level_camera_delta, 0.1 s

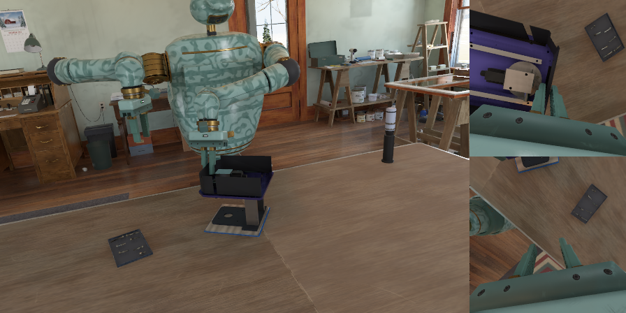R -318 265 999, 0 100 0, -27 -1 -96, 45. L -115 379 942, -8 96 -27, -96 0 29, 11. Base. Camera 537, -3 34 94, 100 9 0

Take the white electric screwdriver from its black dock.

R500500500 L500500501 B500500500
